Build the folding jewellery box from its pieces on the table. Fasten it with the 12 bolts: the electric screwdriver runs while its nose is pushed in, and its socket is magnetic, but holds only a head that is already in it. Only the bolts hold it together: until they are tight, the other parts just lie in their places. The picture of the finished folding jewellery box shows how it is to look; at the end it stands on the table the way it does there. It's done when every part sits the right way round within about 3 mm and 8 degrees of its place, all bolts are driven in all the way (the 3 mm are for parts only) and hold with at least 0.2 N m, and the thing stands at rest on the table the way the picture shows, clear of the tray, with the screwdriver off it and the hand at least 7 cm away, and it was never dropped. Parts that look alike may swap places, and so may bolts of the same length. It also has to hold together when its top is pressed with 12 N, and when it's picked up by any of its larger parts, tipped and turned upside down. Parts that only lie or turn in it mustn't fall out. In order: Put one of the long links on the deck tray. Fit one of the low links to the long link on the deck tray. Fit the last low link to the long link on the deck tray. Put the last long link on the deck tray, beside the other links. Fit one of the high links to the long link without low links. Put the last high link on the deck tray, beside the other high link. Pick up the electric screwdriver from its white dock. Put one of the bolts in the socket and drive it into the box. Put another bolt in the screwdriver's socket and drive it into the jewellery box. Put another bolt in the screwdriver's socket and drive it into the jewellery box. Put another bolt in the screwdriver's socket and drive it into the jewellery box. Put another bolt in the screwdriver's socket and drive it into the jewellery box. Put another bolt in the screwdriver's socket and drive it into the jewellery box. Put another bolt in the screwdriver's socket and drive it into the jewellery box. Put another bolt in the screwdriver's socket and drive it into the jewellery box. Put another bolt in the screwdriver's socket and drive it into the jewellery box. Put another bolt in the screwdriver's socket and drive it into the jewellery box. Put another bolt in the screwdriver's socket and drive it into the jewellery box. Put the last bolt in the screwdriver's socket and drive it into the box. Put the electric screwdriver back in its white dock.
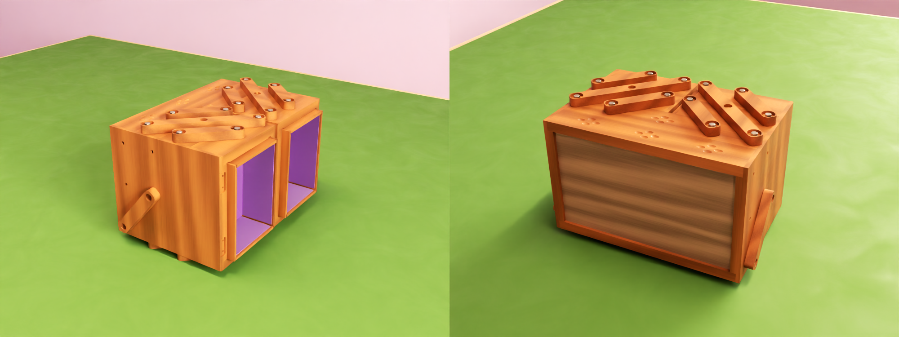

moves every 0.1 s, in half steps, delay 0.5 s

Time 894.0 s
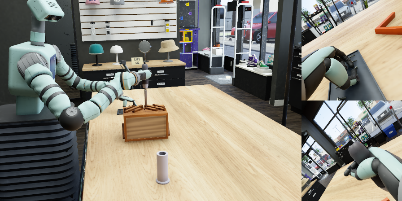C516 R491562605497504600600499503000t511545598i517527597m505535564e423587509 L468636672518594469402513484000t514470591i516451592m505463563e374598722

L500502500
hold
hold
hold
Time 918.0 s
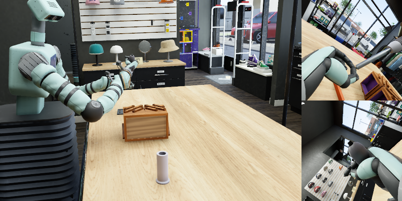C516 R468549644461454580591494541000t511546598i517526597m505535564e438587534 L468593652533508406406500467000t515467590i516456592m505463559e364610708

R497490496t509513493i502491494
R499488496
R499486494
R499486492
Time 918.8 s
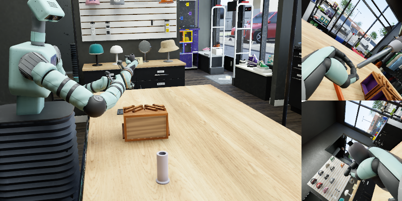C516 R468547644458455579590492543000t511546598i517526597m505535564e440583533 L468593652533508406406500467000t515467590i516456592m505463559e364610708

hold
Ri502490492
hold
Ri502490493
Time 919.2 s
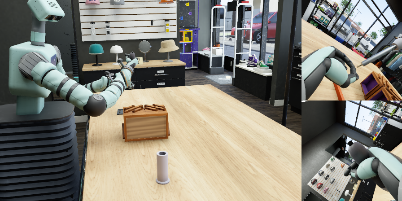C516 R469545642458455579590492543000t511546598i517526597m505535564e441581531 L468593652533508406406500467000t515466590i516456592m505463559e364610708

Rt509513493i502491494
hold
hold
hold
Rt509512494
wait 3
Ri502490492
hold
Ri502490493
Rt509513493i502491494
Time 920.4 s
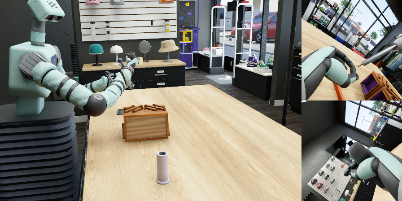C516 R469545642458455579590492543000t511546598i517526596m505535564e441581531 L468593652533508406406500467000t515466590i516456592m505463559e364610708

hold
hold
hold
Rt509512494
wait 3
Ri502490492
hold
Ri502490493
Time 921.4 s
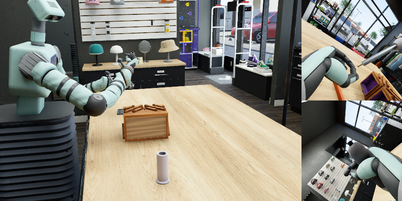C516 R469545642458455579590492543000t511546598i517526597m505535564e441581531 L468593652533508406406500467000t515466590i516456592m505463559e364610708

Ri502491494
hold
hold
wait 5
Ri502490492
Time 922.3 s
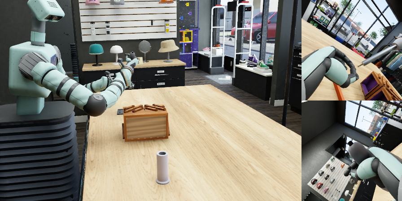C516 R469545642458455579590492543000t511546598i517526597m505535564e441581531 L468593652533508406406500467000t515466590i516456592m505463559e364610708

hold
Ri502490493
Ri502491494
Rt509513493
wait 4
Rt509512494
Ri502490492
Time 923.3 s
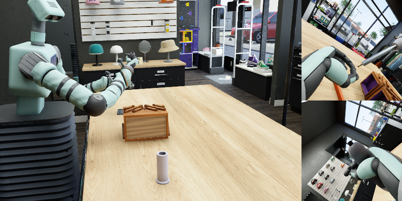C516 R469545642458455579590492543000t511546598i517526597m505535564e441581531 L468593652533508406406500467000t515466590i516456592m505463559e364610708

hold
Ri502490493
Ri502491494
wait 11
Ri502490492
hold
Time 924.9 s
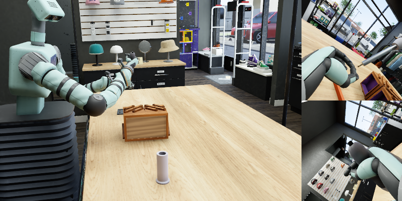C516 R469545642458455579590492543000t511546598i517526597m505535564e441581531 L468593652533508406406500467000t515466590i516456592m505463559e364610708

Ri502490493
Ri502491494
hold
hold
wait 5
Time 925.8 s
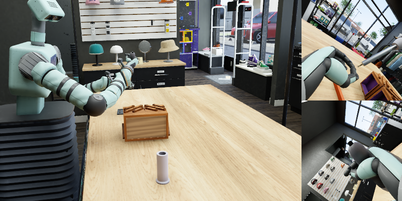C516 R469545642458455579590492543000t511546598i517526597m505535564e441581531 L468593652533508406406500467000t515466590i516456592m505463559e364610708

hold
hold
hold
hold
Ri502490492
hold
Ri502490493
Rt510513493i502491494
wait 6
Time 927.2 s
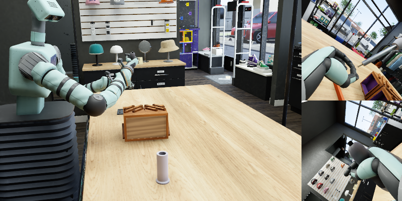C516 R469545642458455579590492543000t511546598i517526597m505535564e441581531 L468593652533508406406500467000t515466590i516456592m505463559e364610708

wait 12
Rt509512494
hold
hold
Ri502490492
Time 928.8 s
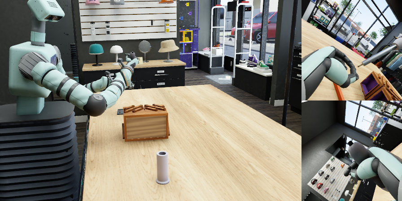C516 R469545642458455579590492543000t511545598i517526597m505535564e441581531 L468593652533508406406500467000t515466590i516456592m505463559e364610708

hold
Ri502490493
Ri502491494
R498496498 Lt500498499i501503498
R501490492498504500500 L499498506506498497500t501493496i502508495m500500499
R504484483494508503500i502490492 L500500512514498496500t501489493i502511492
R508486473491516505500 L501502520522500497500t501491495i502508494
R513492464487524506500i502490493 L504506526530498498500t500497498i501502498m500500502
R517498453483528507500t510513493i502491494 L504512528536498497500t499503500i499497500m500501503
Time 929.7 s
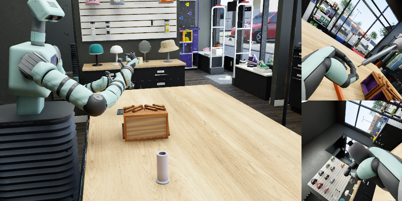C516 R469545642458455579590492543000t511545598i517526597m505535564e441581531 L468593652533508406406500467000t515466590i516456592m505463559e364610708

R520502446481530507500 L504514528536498499500t499503501m500501503
R523502438481532505500t509513493 L504516526536498501500t499504501i499496501m500500502
R524502432478532503500 L503518522536498501500t500503501
R522506430478530501500 L503522518537498503500i500497500m500499501
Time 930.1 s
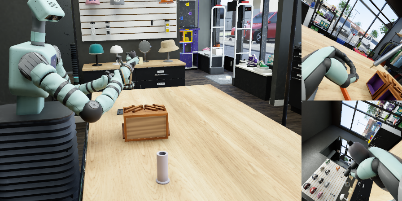C516 R471543638467458585594497535000t511545598i517525596m505535564e436588531 L469594656534520408406507466000t515465590i516457591m505463558e365609711

R522508430480530501500 L500524516537498505500
R524506432480530499500 L500526514537498505500i500499500
R524506434477530497500 L500528512537498505500
R524506432479530497500 L502528512535498507500
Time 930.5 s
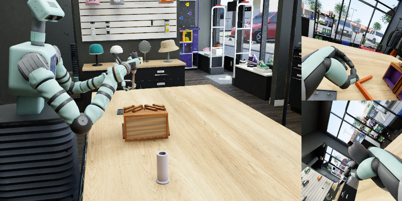C516 R478545624493473596599506509000t511546598i517526597m505535564e423603534 L471600663536547419407518469000t514469590i515453592m505464561e366604716

R524506430479530497500 L501528510536498509500
R521506436481528497500e490494475 L501530508536498509500
R516508447485524496500 L501532508536498509500
R511514468491516497500 L501536506536498511500
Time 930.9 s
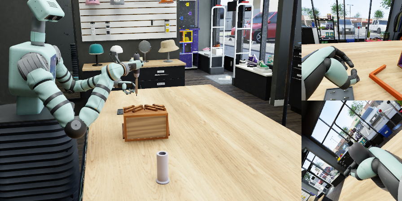C516 R485549609515489598599505485000t511546598i517526597m505535564e419604528 L471607667535568436406523473000t515470591i515451592m505463562e368603718

R506520487496508499500 L501538506534498513500
R502512498i502490492 L503538506535498515500
R498500500498500500500 L503536506535498515500
Ri502490493 L501532504530498514500
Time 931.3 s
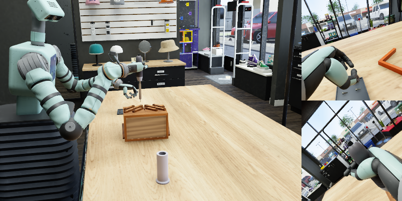C516 R491552594535501594594500465000t511546598i517526597m505535564e416603523 L472615670531585457405523478000t515470591i515451592m505463562e372602717

Ri502491494 L500528502526498510500
L500522502519500507500
L500514502513500506500
Ri502490492
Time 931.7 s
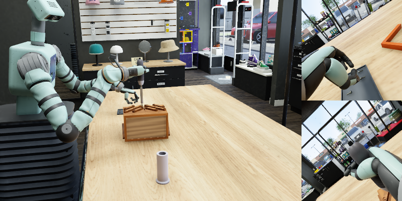C516 R492555592539502592592499461000t511546598i517525596m505535564e414605523 L472625672522596482403518482000t515470591i515451592m505463562e378603714

hold
hold
Ri502491494
hold
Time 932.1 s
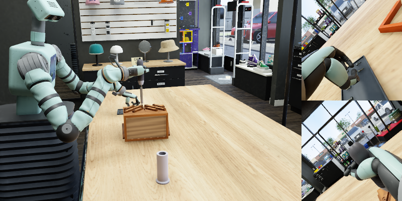C516 R492555592538503592592499462000t511546598i517526597m505535564e414605522 L473631673515599497402515484000t515470591i515451592m505463562e381603711

hold
L498498500
Ri502490492
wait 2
Ri502491494
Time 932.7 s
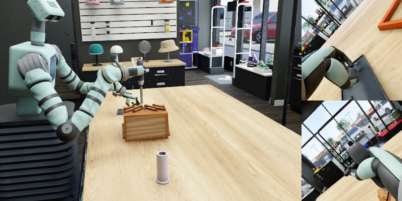C516 R492555592538503592592499462000t511546598i517526597m505535564e414605522 L473631673515599498402514484000t515470591i515451592m505463562e381603711

Ri502492494
hold
Ri502491493
Ri502492495
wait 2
Ri502490493
hold
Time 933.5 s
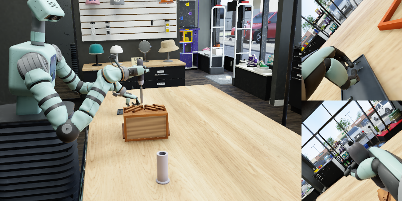C516 R492555592538503592592499462000t511546598i517526596m505535564e414605522 L473631673515599498402514484000t515470591i515451592m505463562e381604711

hold
hold
Ri502490492
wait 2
Ri502491494
Ri502492494
hold
Ri502491493
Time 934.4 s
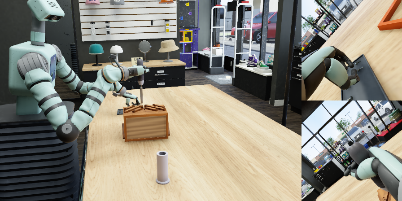C516 R492555592538503592592499462000t511546598i517525596m505535564e414605522 L473631673515599498402514484000t515470591i515451592m505463562e381604711

Ri502492495
hold
hold
Ri502490493
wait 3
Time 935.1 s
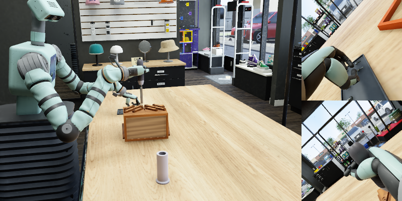C516 R492555592538503592592499462000t511546598i517526597m505535564e414605522 L473631673515599498402514484000t515470591i515451592m505463562e381604711

hold
Rt510512494
Ri502490492
hold
hold
Rt510513493i502492494
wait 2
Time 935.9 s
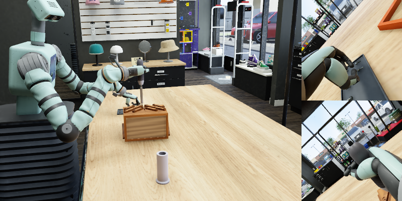C516 R492555592538503592592499462000t511546598i517526596m505535564e414605522 L473631673515599498402514484000t515470591i515451592m505463562e381604711

hold
Ri501492495
hold
Ri502492494
Ri502490492
Ri502490493
Ri502492495
hold
Ri502491493
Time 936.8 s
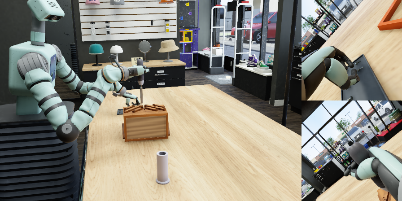C516 R492555592538503592592499462000t511546598i517526596m505535564e414605522 L473631673515599498402514484000t515470591i515451592m505463562e381604711

hold
hold
Ri502492494
Ri501492495
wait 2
Ri502490493
hold
